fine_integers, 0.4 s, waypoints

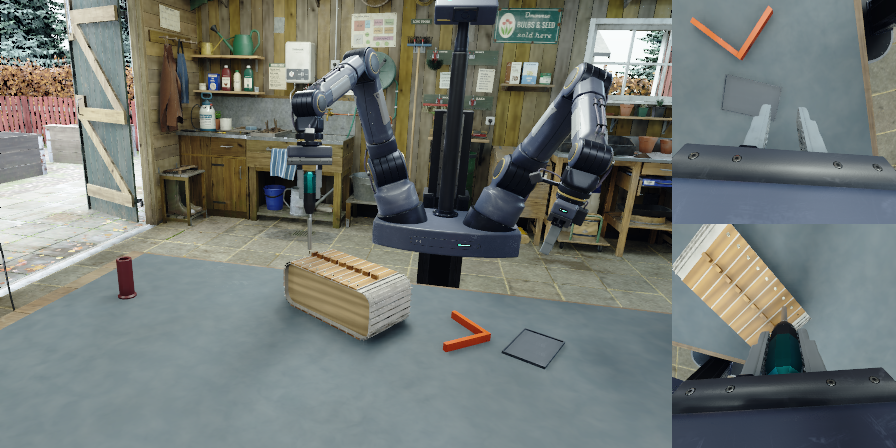R 473 -355 307, 15 6 -99, 36 -93 0, 31. L 472 227 225, -8 -23 -97, -94 34 0, 30. Base. Camera 1608 -47 567, -94 -20 -28, -21 98 3
47283,-35460,30712,-30481,-5610,-2439,3069,47246,22662,22472,16767,-24026,2132,2960,0,0,0

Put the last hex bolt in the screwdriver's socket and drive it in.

46269,-38896,29392,-30429,-5597,-2543,0,45561,29187,24829,16201,-26816,-96,2960,1,-2,-1
